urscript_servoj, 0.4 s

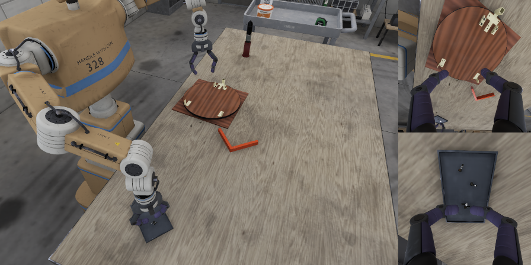R joints 87 34 -107 52 -71 9 60, 480 -399 22, 0 0 -100, 64 77 0, 19, tips 0 -18 130, 0 17 130. L joints 117 47 -113 114 -70 8 3, 402 287 171, 15 -10 -98, 89 44 9, 64, tips 0 40 146, 0 -40 146. Torso joints 465. Base. Camera 759 -700 824, -25 65 -71, 93 37 1
servoj([1.5130, 0.5857, -1.8724, 0.9025, -1.2471, 0.1499, 1.0431]) # right
rq_move(217) # right
set_thumb([0.000, -0.018, 0.130]) # right
set_index([0.000, 0.017, 0.130]) # right
servoj([2.0470, 0.8160, -1.9804, 1.9969, -1.2225, 0.1443, 0.0550]) # left
rq_move(126) # left
set_thumb([0.000, 0.040, 0.146]) # left
set_index([0.000, -0.040, 0.146]) # left
set_torso([0.465])
set_base([0.000, 0.000, 0.0000])

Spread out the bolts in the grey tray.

servoj([1.4723, 0.5656, -1.8793, 0.8446, -1.2045, 0.1674, 1.0165]) # right
set_thumb([0.000, -0.018, 0.131]) # right
servoj([2.0471, 0.8164, -1.9804, 1.9980, -1.2226, 0.1438, 0.0556]) # left
set_thumb([0.000, 0.041, 0.146]) # left
